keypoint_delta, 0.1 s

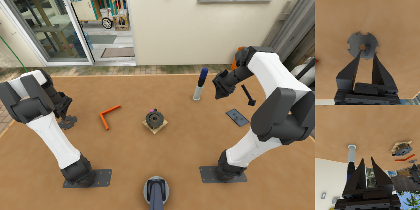R 308 461 462, -40 87 30, -61 0 -80, 21. L -547 593 428, 1 100 -1, -97 1 24, 36. Camera 1403, 0 75 66, 100 0 0

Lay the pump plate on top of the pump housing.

L499503501507500498492501502
